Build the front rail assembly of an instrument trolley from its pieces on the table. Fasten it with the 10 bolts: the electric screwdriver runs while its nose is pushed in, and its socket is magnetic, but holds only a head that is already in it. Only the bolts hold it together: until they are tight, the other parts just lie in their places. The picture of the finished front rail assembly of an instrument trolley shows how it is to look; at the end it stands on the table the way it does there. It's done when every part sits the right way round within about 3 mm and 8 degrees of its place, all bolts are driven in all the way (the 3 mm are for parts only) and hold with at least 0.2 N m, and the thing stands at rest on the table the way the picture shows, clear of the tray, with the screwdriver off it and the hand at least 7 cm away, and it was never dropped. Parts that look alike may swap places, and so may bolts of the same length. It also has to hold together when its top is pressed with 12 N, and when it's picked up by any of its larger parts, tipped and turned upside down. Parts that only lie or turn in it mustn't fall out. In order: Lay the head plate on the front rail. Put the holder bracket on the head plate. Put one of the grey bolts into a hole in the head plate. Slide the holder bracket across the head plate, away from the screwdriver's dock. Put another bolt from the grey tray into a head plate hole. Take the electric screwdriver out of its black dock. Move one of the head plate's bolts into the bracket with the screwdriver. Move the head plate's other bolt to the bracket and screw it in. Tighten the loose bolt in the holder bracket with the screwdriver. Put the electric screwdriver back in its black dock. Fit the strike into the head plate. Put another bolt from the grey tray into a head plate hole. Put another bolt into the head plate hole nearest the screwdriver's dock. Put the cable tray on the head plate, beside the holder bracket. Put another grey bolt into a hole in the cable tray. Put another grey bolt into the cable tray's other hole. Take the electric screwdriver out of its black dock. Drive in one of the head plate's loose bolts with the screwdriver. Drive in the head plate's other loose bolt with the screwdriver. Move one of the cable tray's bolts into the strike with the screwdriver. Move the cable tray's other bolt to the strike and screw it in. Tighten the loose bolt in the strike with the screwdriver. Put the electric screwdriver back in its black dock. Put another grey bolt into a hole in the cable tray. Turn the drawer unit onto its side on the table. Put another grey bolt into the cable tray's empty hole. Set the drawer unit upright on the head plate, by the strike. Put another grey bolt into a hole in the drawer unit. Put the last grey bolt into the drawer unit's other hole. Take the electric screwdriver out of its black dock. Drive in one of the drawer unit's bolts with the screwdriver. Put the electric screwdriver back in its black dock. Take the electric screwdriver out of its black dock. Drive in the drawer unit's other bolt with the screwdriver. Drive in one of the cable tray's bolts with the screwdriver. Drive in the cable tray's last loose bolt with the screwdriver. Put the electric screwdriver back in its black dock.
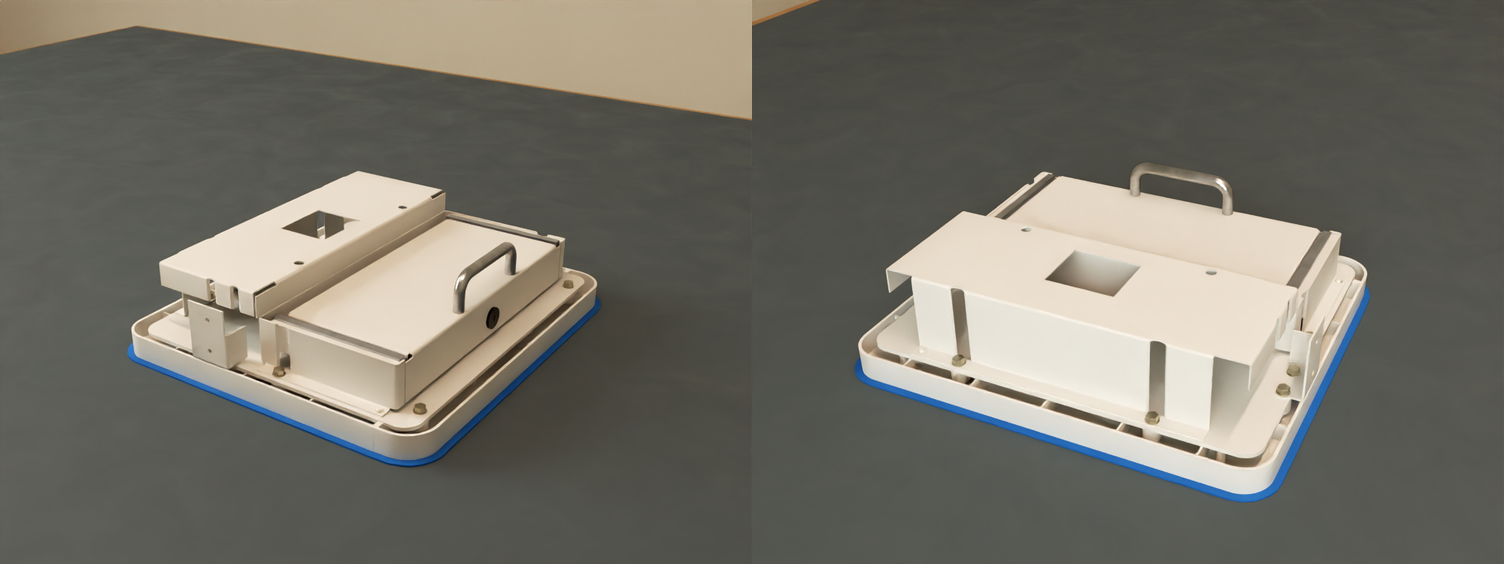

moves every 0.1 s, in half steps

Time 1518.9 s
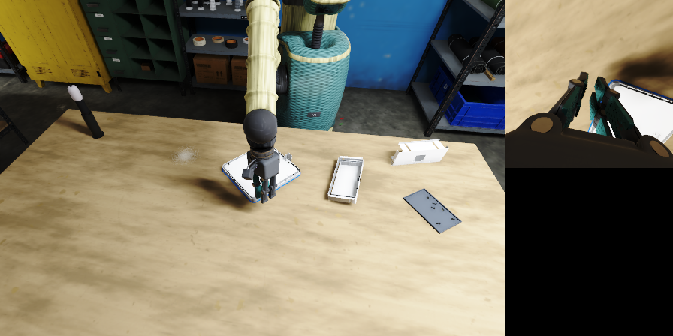C547 R516664374507598484438517577015e512549486

R598492537482490495500
R596492537482486491500
R594494540485484487500
R594498540489482485504e462490532
R596500539493480484500
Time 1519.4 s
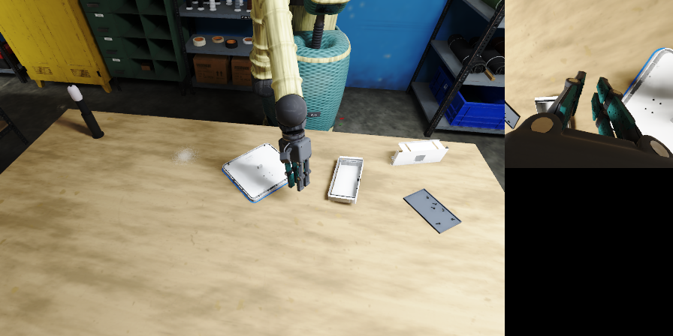C547 R542663384519594473431533564022e514543499

R598500537495476482500
R598498537499472482500
R596498535503470482503
R596496535507468484500
R597494533509468486500
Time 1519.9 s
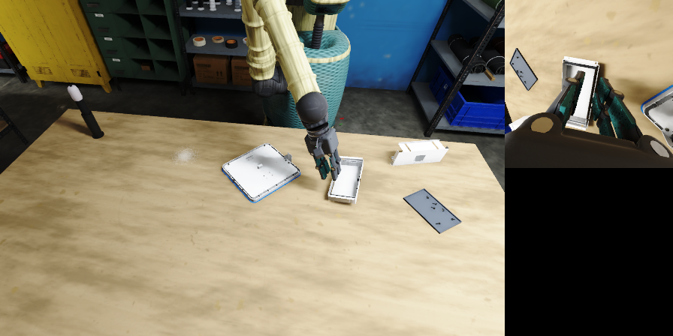C547 R569663394538591481421542545025e502545497

R599496531513466489500
R599498529514466493504
R595498528516466497500
R595494530518466501500
R591496532520468507500
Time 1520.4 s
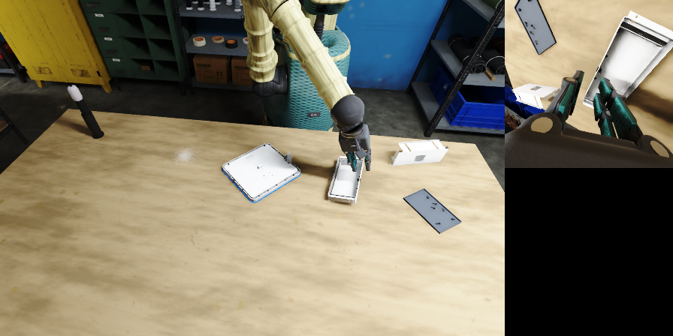C547 R595662403542591507411539525029e506550484

R589496532520470511500
R591492530519470513500
R587490526517472517500
R579492522515474521500
R577492520515476523500
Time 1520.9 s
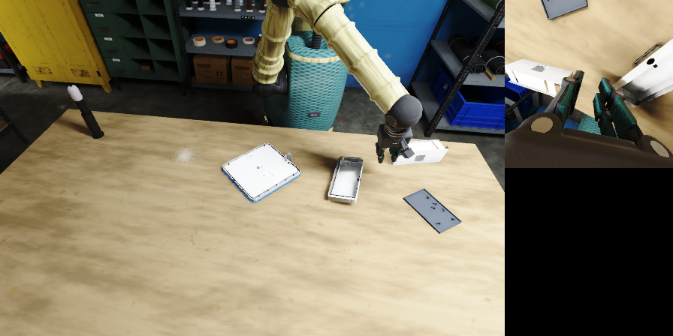C547 R618660411521593530402520505029e530555476

R577496520515476523500
R573502521513478525500
R569508523511480525500
R553514525507486520500
R527522521504492510500e531518487
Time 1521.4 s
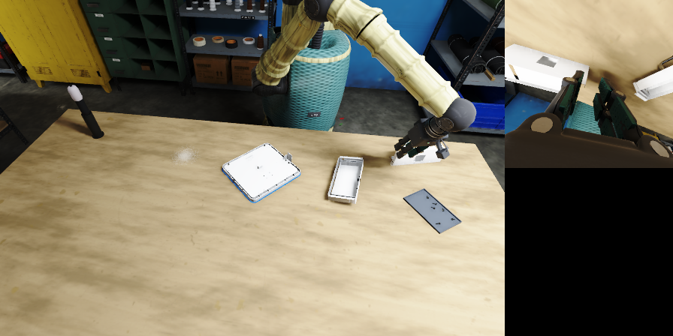C547 R635662417495591540401500489029e556563472

R507520516e495510482
R498510506
hold
hold
hold
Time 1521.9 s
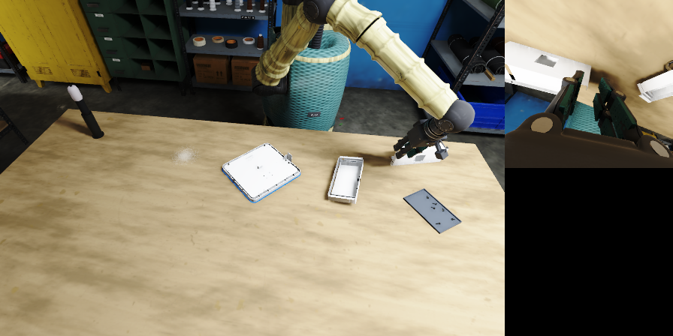C547 R635664418495591541401500488029e556564470

hold
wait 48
R500502502500500500484
R500506506
R498512510500500500482
R497518512
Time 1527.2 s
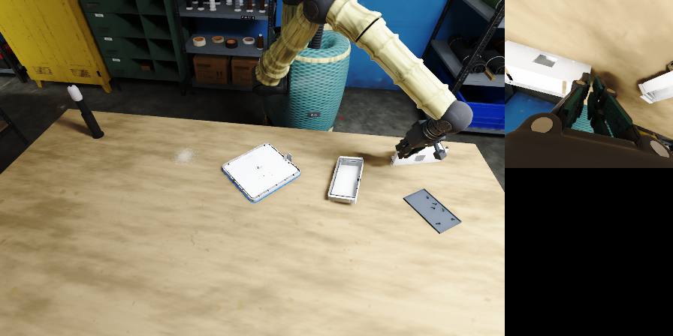C547 R635665419495591541401500488005e555564470

R498520510
R500520508
R500516508
R500512506
R500508504500500500504
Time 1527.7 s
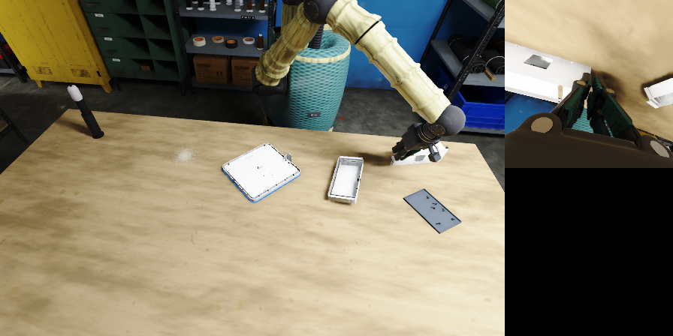C547 R635670422495591541401500488006e556564470

R502506502500500500504
R502504500500500500497
hold
R502500500500500500492
hold
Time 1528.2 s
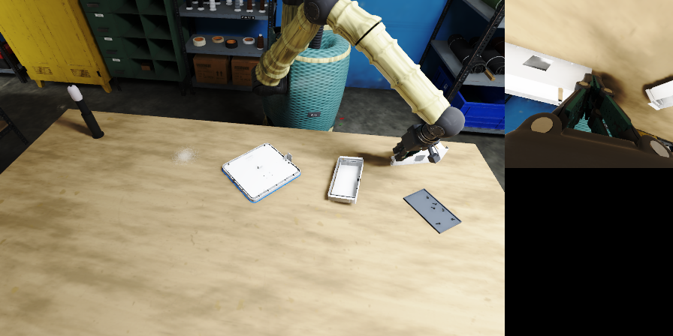C547 R635671422495591541401500488000e556565470

hold
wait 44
R500492500
R500482502
R500476502
R500476502
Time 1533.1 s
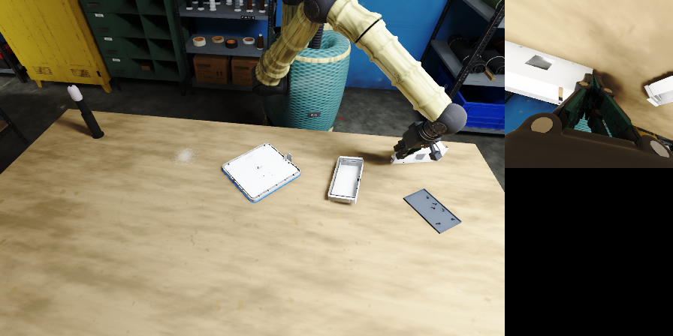C547 R635668422495591540401500488000e556564471

R500484500
R500492500
hold
hold
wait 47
R500498500500500498500
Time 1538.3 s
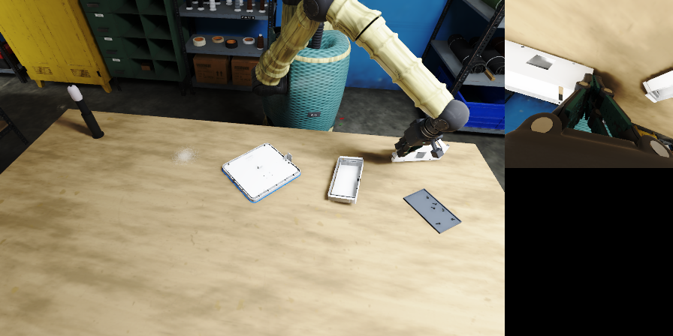C547 R635666422495591541401500488000e556563472

R506498496500496494500
R512496491501488486500
R519498485503480480500
R523498481503476476500
R525496479503474474500
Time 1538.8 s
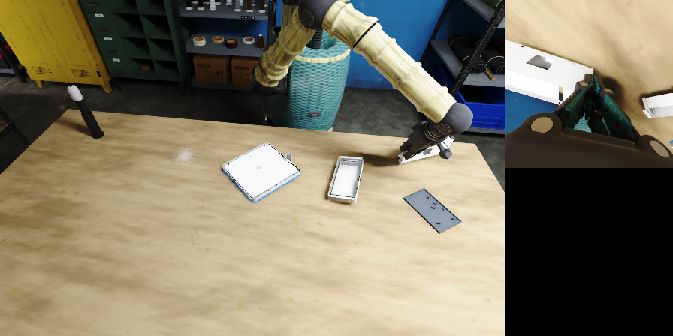C547 R640666418502591542405515473000e552566465

R525494477501476472500
R525494477499476472500
R525494475499474472500
R523494479499474472500
R521494479499476472500
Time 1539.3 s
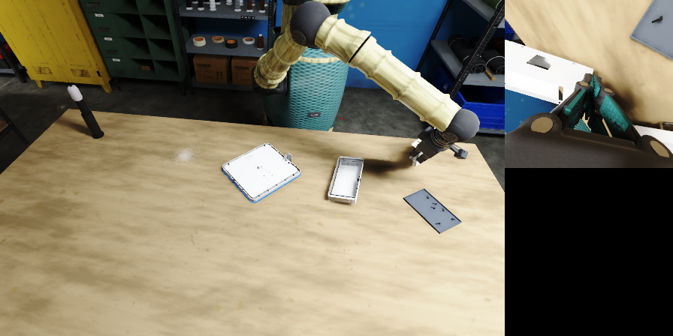C547 R647664412514589544421537451000e545574454

R519494481499476472500
R521494481499476472500
R521496481499476472500
R519496483497476472500
R519498485497476472500
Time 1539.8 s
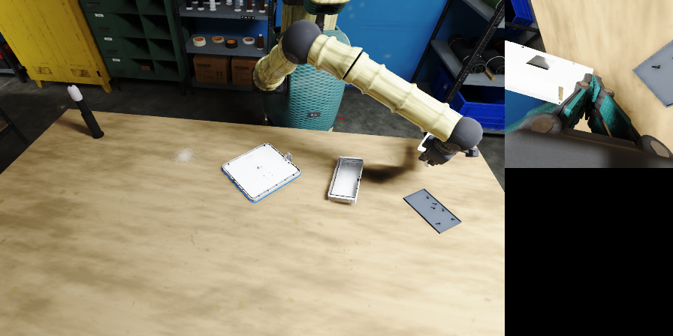C547 R652663407526585547446553434000e539583444

R519498487497476472500
R519500487497476472500e480542463
R519500487495476472500
R517500487495476472500
R516498491495476474500
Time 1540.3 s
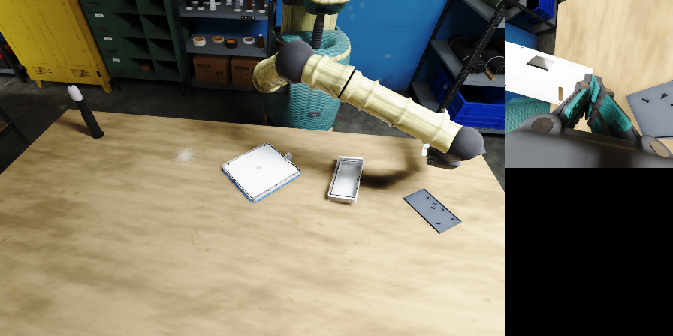C547 R657663404535579550478559423000e535593435

R516498493495476472500
R516500495497476472500
R516502495497478472500
R516502497495478472500
R516502501495478472500
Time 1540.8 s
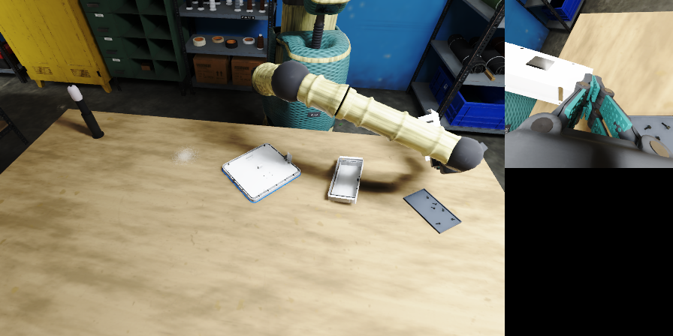C547 R662663403543571556512557418000e532604428

R516502503495476474500
R516502505495476472500
R514504507495478472500
R514504507497478472500e493552478
R516502507497478472500
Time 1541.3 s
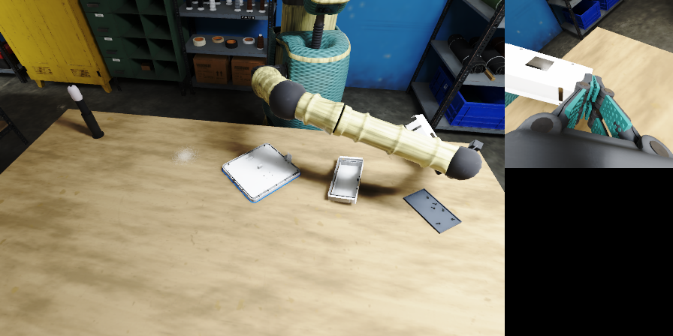C547 R666664404547562562543545422000e531616422

R516502507495480472500
R514502509495480470500
R514502511495480470500
R514502511495480470500
R513500513495480470500
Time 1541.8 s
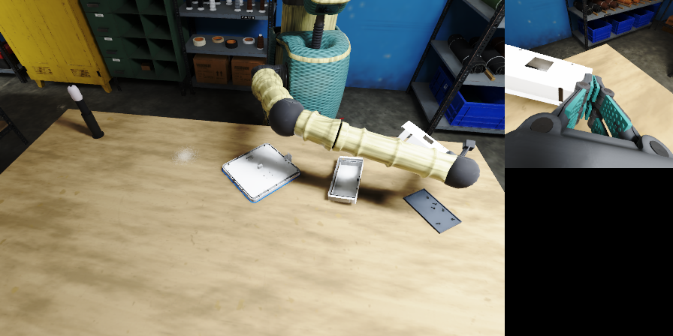C547 R670665407551552569568525431000e531628418

R513500515495480470500
R513502515495482470500
R511502515495484470500
R508514510497486476500
R504530508499490482500
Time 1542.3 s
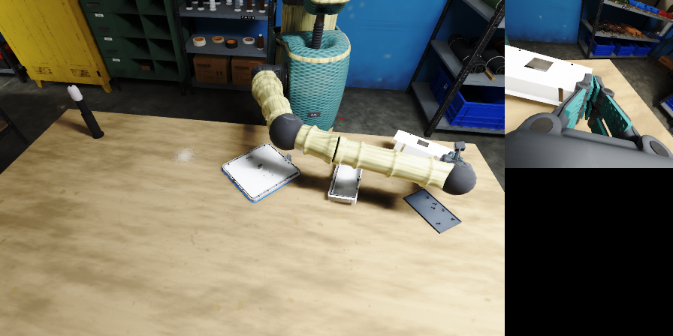C547 R672667410552542574581502442000e532640415

R502536506500494490500e500540492
R500530504
R500516502502500502500
hold
hold
hold
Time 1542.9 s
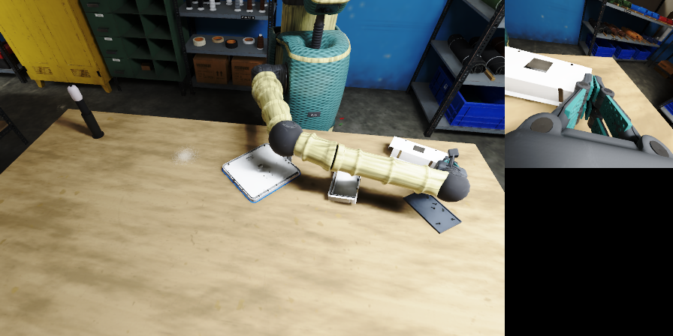C547 R672673411552540575582500443000e531646414

hold
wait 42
R500500502
R500506502502504504500
R502512500504508506500
R500510500506506504500
